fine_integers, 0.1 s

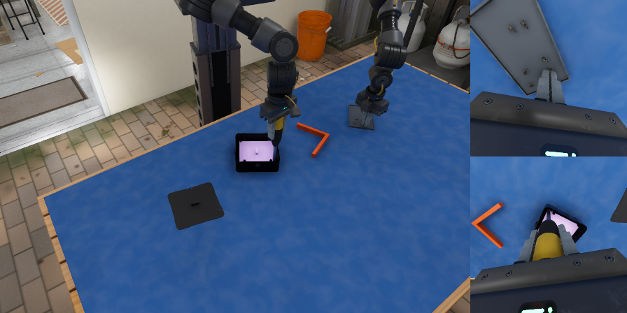R 578 -8 167, 0 1 -100, 34 -94 0, 36. L 490 426 15, 0 0 -100, 95 30 0, 2. Base. Camera 1324 -397 873, -68 23 -70, 33 94 -2
57796,-826,16702,-30895,-5403,-8,3590,48967,42575,1501,-18574,-25322,-38,180,0,0,0

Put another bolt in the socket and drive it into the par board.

57884,-843,16524,-30926,-5410,0,18,49073,42551,1276,-18577,-25325,-21,10,18,1,-3
